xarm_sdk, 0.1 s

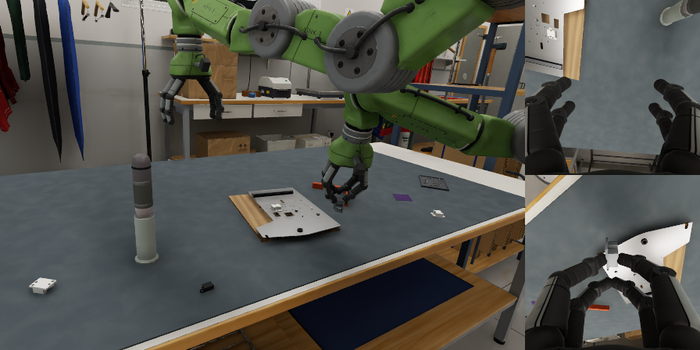R 399 63 129, 27 -10 -96, 48 88 4, 10, tips 18 -13 146, 18 13 146, -18 4 146, -18 -7 146. L 664 326 278, 0 -4 -100, -5 100 -4, 107, tips 18 61 147, 18 -61 147, -18 -61 147, -18 61 147. Base. Camera -126 598 404, 81 -50 -31, -51 -86 6
right.set_servo_cartesian([398.8, 63.3, 128.9, 177.4, 16.4, 150.8])
right.set_gripper_position(66)
right.move_thumb(18.4, -12.8, 146.2)
right.move_index(18.4, 12.9, 146.0)
right.move_middle(-18.4, 3.8, 146.2)
right.move_ring(-18.4, -6.7, 145.9)
left.set_servo_cartesian([663.8, 326.0, 277.9, -177.8, 0.2, -177.4])
left.set_gripper_position(720)
left.move_thumb(18.4, 61.4, 147.0)
left.move_index(18.4, -61.4, 147.0)
left.move_middle(-18.4, -61.5, 146.9)
left.move_ring(-18.4, 61.3, 147.0)
base.move(0.0, 0.0, 0.0)

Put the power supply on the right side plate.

right.set_servo_cartesian([425.7, 36.5, 152.9, 172.6, 14.8, 153.3])
right.set_gripper_position(3)
right.move_thumb(18.4, -0.2, 140.7)
right.move_index(18.4, -6.1, 137.8)
right.move_middle(-18.4, -15.1, 135.9)
right.move_ring(-18.4, 12.2, 136.0)
left.set_servo_cartesian([653.8, 284.3, 283.4, -172.8, 1.0, -187.1])
left.set_gripper_position(617)
left.move_thumb(18.4, 55.9, 147.0)
left.move_index(18.4, -50.3, 147.0)
left.move_middle(-18.4, -50.3, 146.9)
left.move_ring(-18.4, 50.2, 147.0)
base.move(0.0, -0.1, 0.0)
